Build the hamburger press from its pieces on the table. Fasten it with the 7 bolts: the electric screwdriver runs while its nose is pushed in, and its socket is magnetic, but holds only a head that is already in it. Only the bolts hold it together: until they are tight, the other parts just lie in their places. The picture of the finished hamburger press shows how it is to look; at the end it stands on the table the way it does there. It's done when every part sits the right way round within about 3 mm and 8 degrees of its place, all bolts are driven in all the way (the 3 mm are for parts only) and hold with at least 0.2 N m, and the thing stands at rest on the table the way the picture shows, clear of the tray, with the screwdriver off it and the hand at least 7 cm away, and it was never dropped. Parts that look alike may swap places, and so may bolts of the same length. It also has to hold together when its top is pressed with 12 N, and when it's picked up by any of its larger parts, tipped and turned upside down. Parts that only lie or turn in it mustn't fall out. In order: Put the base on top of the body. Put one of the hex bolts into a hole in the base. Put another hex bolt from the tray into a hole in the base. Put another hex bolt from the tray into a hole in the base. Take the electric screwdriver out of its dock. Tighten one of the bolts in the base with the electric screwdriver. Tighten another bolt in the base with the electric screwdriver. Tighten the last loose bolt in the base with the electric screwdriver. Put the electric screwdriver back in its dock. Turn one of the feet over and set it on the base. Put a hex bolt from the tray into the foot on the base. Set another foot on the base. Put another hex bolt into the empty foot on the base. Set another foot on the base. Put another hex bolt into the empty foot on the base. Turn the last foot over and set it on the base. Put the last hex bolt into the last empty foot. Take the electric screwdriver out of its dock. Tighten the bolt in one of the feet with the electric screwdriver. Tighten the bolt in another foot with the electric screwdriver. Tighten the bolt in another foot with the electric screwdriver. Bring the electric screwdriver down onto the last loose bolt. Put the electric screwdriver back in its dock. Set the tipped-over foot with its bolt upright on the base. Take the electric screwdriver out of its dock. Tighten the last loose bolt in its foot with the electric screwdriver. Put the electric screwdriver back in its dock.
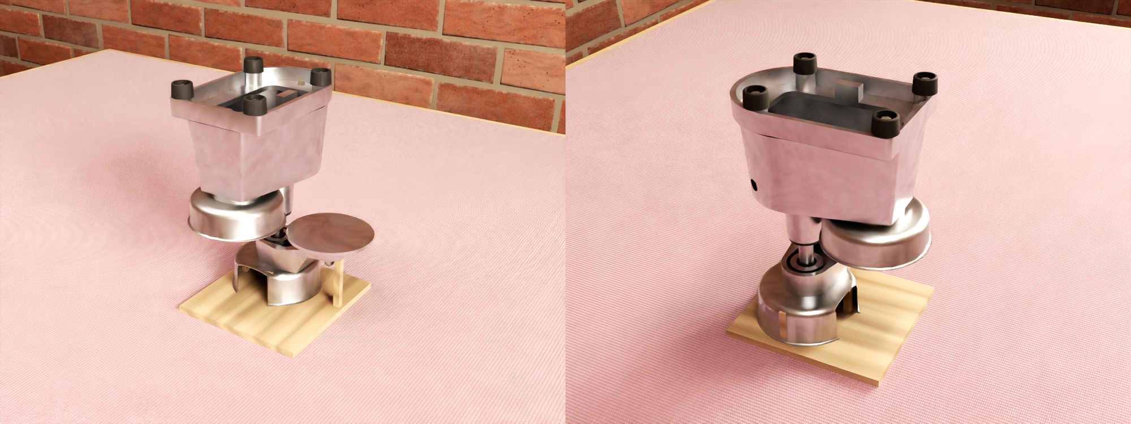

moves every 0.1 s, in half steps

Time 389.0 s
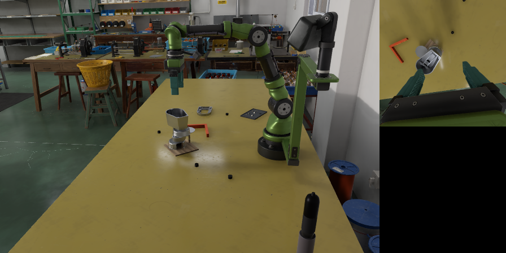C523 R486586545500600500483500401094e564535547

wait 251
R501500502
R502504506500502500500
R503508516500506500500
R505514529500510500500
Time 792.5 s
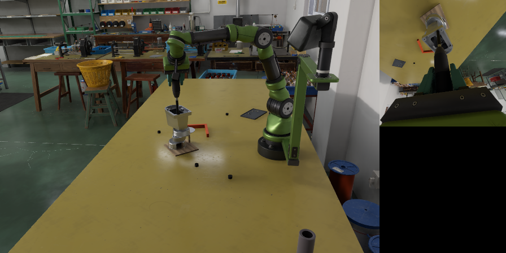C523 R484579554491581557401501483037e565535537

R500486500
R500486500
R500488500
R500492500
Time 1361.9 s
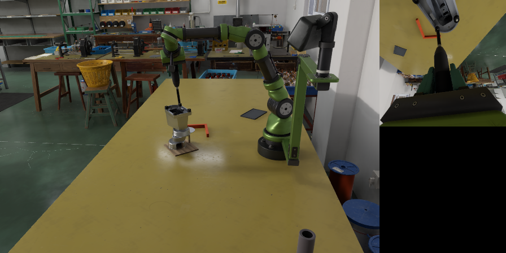C523 R483575577501577563401510489037e560537543

hold
R500508500
hold
R500504500
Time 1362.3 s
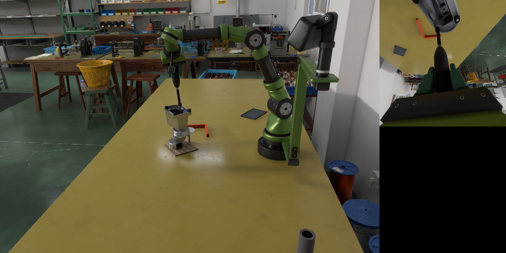C523 R483576577501577564401510489037e560537543

R500500500
R503500503497500503500
R504500505495500504500
R507500505494500505500
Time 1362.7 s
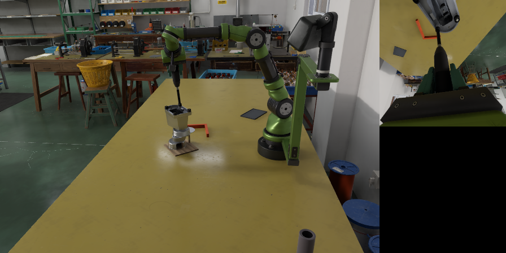C523 R484575578500578562401509489037e561536543

R508500507493500508500
R509500508493500508500
R509500508494500505500
R506500508495500504500
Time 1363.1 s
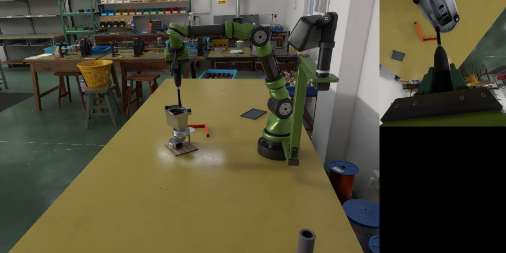C523 R485575579496581559401503489037e565534545

R505500506495500504500
hold
R499498498
R500498497
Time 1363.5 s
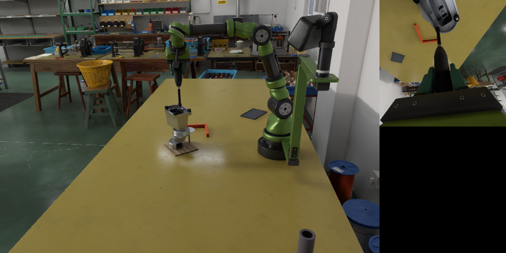C523 R486575580494582556401501489037e567534546

R503498497
R503498500
R503498503
R500498503
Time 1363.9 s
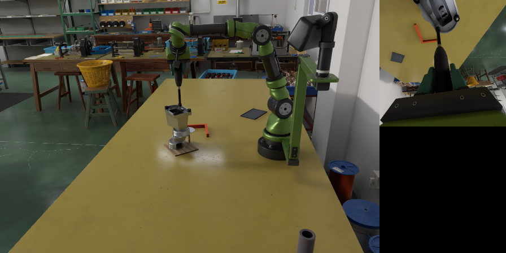C523 R486575580494582556401501489037e567534546

R497498503
R497500500
R499500498
R500498497
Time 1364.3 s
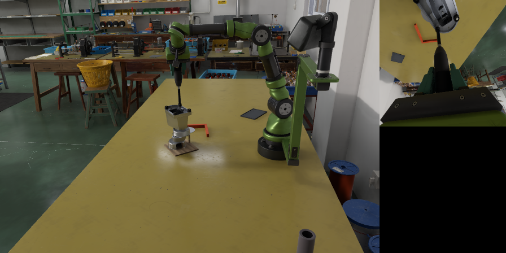C523 R486575580494582556401501489037e567534546

R502498499
hold
hold
hold
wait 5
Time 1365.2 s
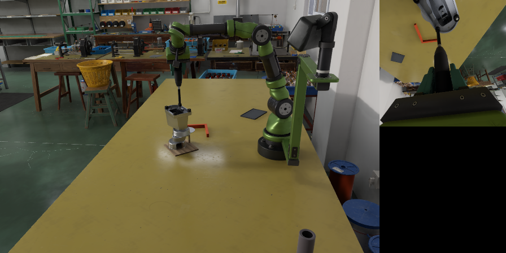C523 R486575580494582556401501489037e567534546

R500502500
R500508500
R500512500
R500514500
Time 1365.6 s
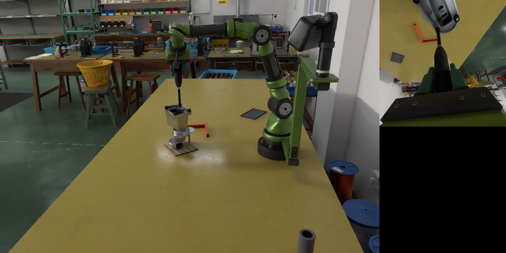C523 R486576580494582556401501489037e567534546

hold
hold
R500510500
R500512500
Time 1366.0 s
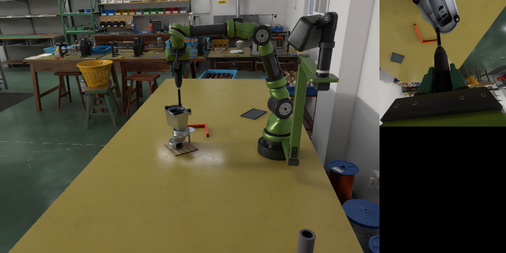C523 R486576580494582556401501489037e567534546

hold
hold
hold
R500512500
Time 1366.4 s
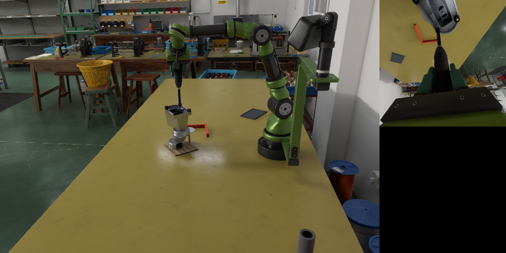C523 R486576580494582556401501489037e567534546

hold
hold
R500510500
hold
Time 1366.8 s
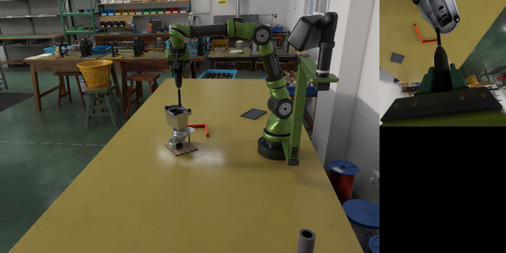C523 R486577580494582557401501489037e567534546

R500510500
hold
R500512500
hold
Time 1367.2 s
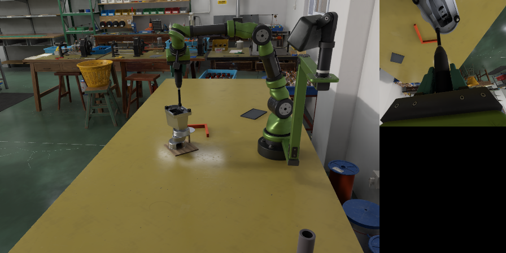C523 R486577580494582557401501489037e567534546

hold
hold
hold
hold
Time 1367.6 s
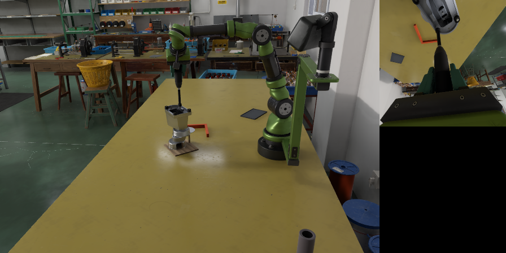C523 R486577580494582557401501489037e567534546

hold
hold
hold
R500510500
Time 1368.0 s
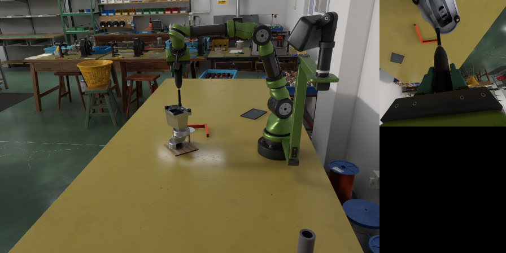C523 R486577580494582557401501489037e567534546

hold
hold
hold
Re501500492
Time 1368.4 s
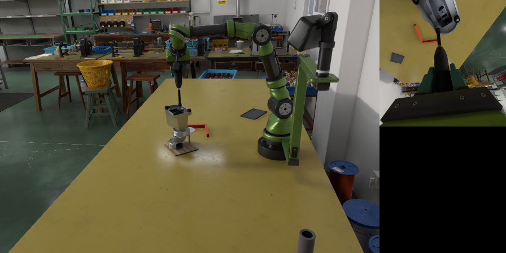C523 R486577580494582556401501489037e567534546

hold
hold
R500510500
hold
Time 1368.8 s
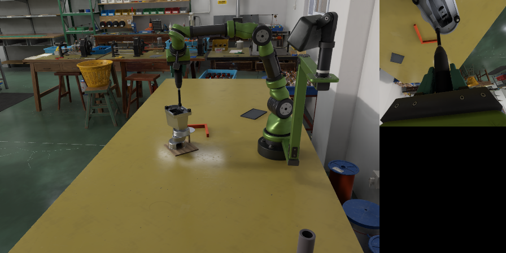C523 R486577580494582556401501489037e567534545

R500512500
hold
hold
hold
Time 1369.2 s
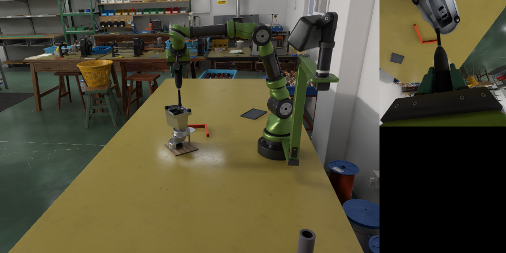C523 R486577580494582557401501489037e567534545

hold
R500512500
hold
hold
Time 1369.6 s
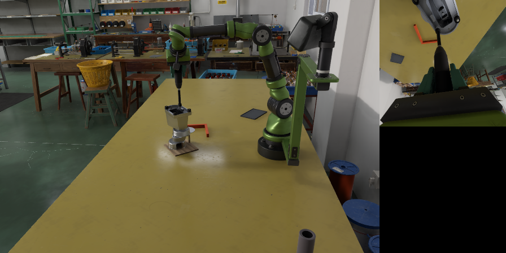C523 R486578580494582557401501489037e567534545

hold
R500512500
hold
hold
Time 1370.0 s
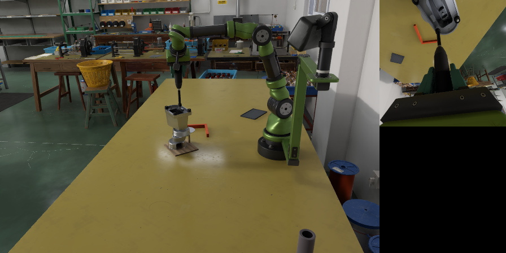C523 R486578580494582557401501489037e567534545

R500512500
hold
hold
hold
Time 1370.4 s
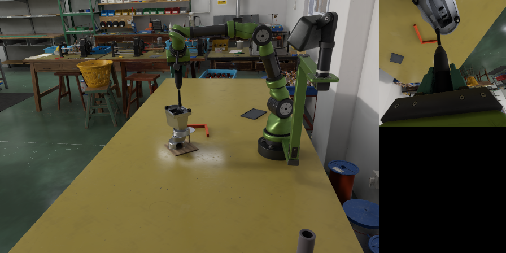C523 R486578580494582557401500488037e567534545

hold
hold
hold
hold
hold
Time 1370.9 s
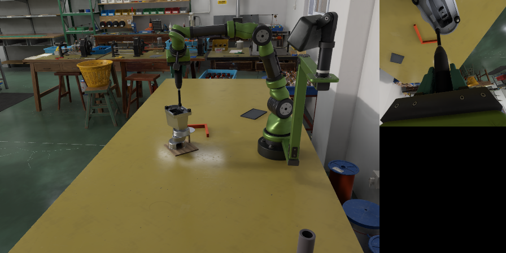C523 R486578580494582557401500488037e567534545

hold
R500512500500500500500
R500510500500498500500
R500506500500496500500
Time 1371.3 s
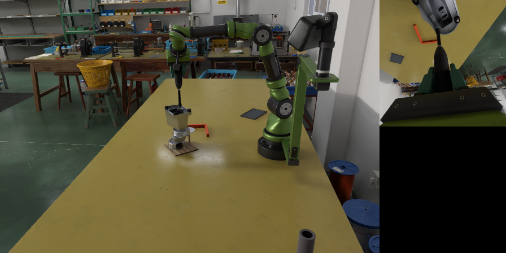C523 R486578580493582557401500488037e568534545

R498504501500494500500
R498500501499494498500
R498498501500494500500
R500496500
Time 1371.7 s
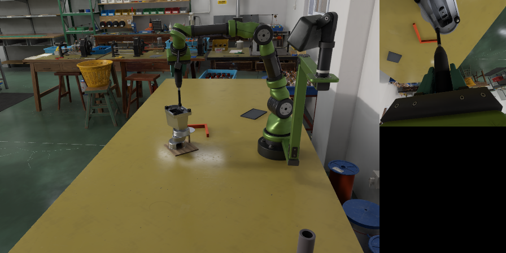C523 R486577580491582556401500484037e569533545

R500492500
R500484500
R500478500
R495476497
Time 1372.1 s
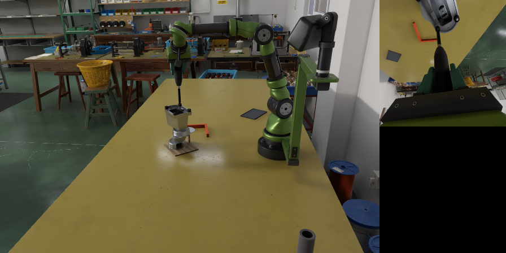C523 R486574580491582556401500483037e569533545

R488472494
R477472488500502500500
R462474479500504500500
R451482475500506500500
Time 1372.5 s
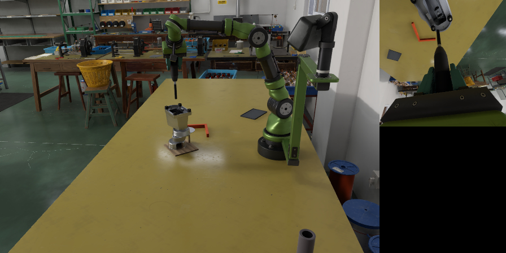C523 R481568577492582556401500485037e562536543

R449488475500506500500
R460492479500504500500
R473496486
R487496493501502502500
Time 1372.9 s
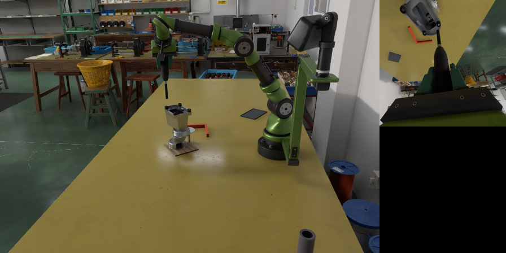C523 R472567572494583556401501488037e550543541

R496498498
hold
hold
hold
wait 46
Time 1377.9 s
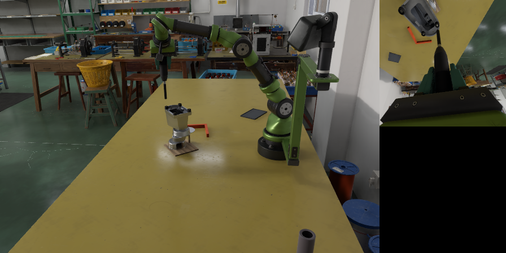C523 R471567572494582556401500489037e549543541

R502502499503500500500
R502504496
R501508492506500501500
R501512489508500501500
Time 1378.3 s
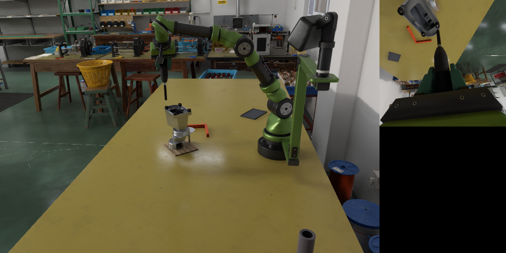C523 R471568571494580559401500489037e550543540

R503514487508500501500
R504514489507500502500
R504514489510500502500
R504514489510500502500
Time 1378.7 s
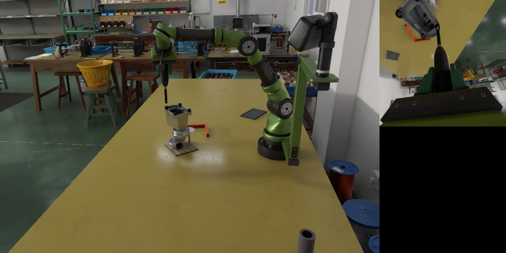C523 R472572569492576565401500489037e553541538

R502512490507500502500
R501508492506500501500
R501504494
hold
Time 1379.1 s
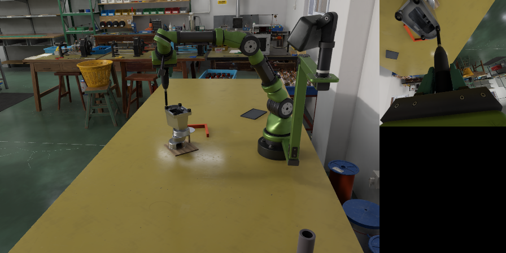C523 R472574567492573567401499489037e554541536

R500500500
hold
hold
Re501500489
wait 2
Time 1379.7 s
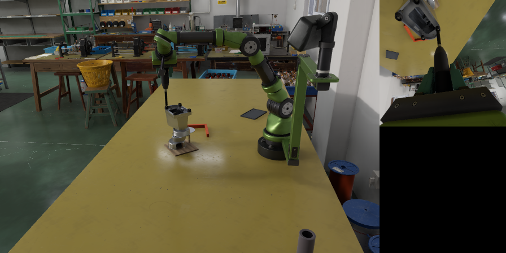C523 R472574567492573567401499489037e554541535

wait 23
R500500500
R500502500
R500506500
R500506500
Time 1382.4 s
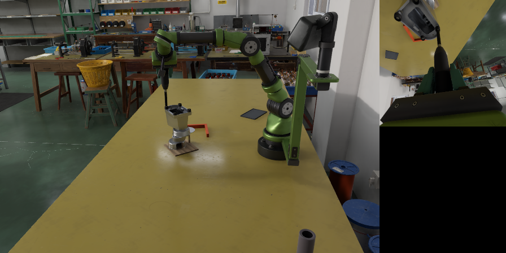C523 R472574567491573567401499488037e554541535

R502508499
R500512500
R501512502
R501510502
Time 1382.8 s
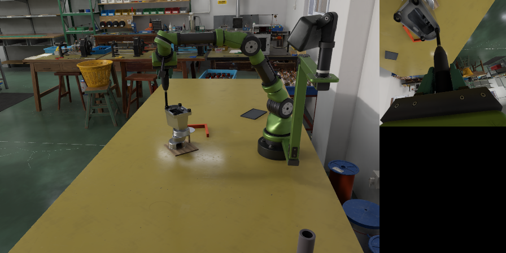C523 R472575567491573568401499488037e555541535

hold
hold
R500504500
R501502502
R499502506496500498500
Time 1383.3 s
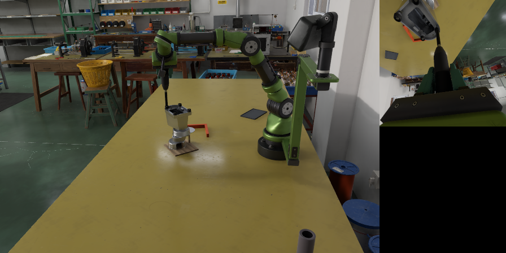C523 R472575567491573568401499488037e555541535

R499504508493500498500
R498504510492500496500
R499504511492500496500
R499506511490502498500
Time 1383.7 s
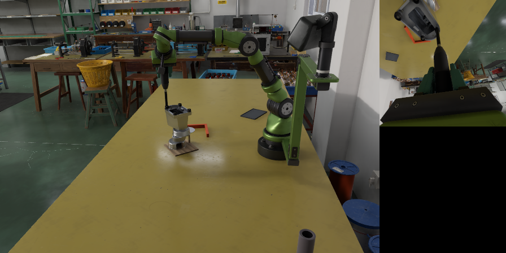C523 R472574569492577563401500488037e553541537

R499506511490502498500
R498506510490500498500
R498506510493500498500
R498504507494500499500
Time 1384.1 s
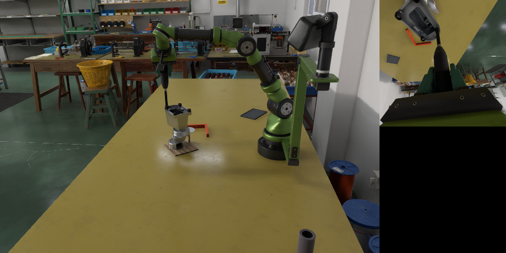C523 R471575572493581558401500489037e552542539

R498504504496500498500
hold
hold
R502504499
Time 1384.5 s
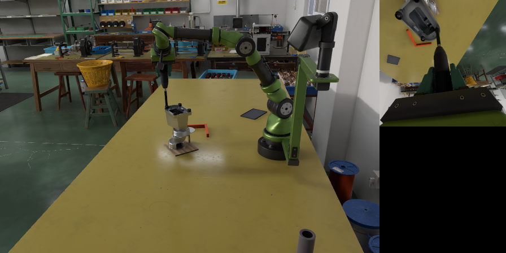C523 R471575572494582557401500489037e551542539

R503504500
hold
R500506503
hold
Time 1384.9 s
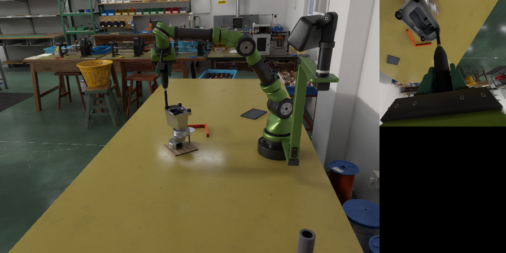C523 R471575572493582556401500488037e552542539

R498504501
R497504500
R499504498
R500504500
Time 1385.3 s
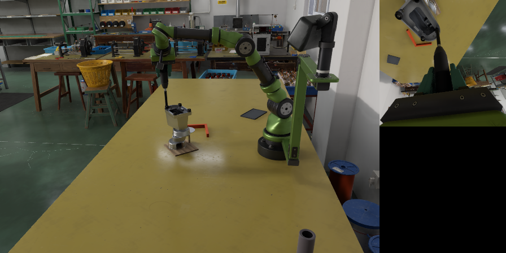C523 R471575572494582557401501488037e551542539

hold
R501504502
hold
hold
R500504500
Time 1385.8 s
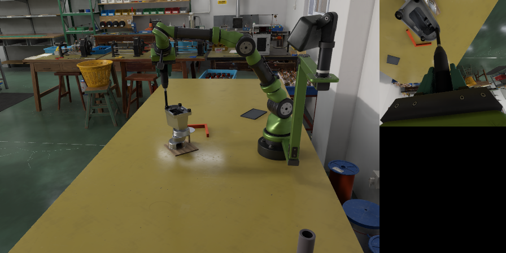C523 R471575572494582557401500488037e552542539

Re499502486
hold
hold
hold
R500508500
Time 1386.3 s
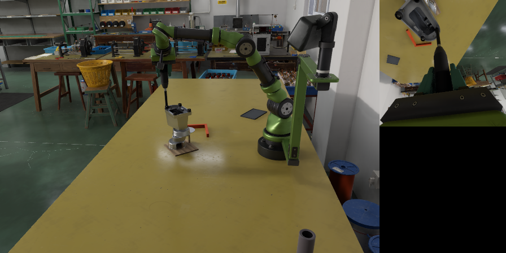C523 R471575572494582557401500488037e551542538

R500510500
R500512500
hold
R500510500
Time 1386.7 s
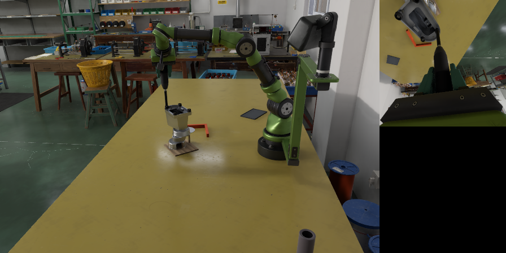C523 R471575572493582557401500488037e552542538

R500510500
R500510500
R500512500
hold
R500512500
R500514500
hold
hold
R500512500
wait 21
R500510500
R500508500
R500504500
